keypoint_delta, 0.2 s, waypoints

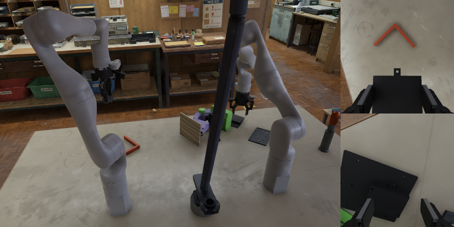R 396 741 1286, 0 100 2, 97 0 -22, 64. L -307 495 1042, 0 100 0, 2 0 -100, 63. Camera 813, -2 50 87, 100 3 0

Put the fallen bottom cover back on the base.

R487503484496499535513502494 L487536503500500509500500492
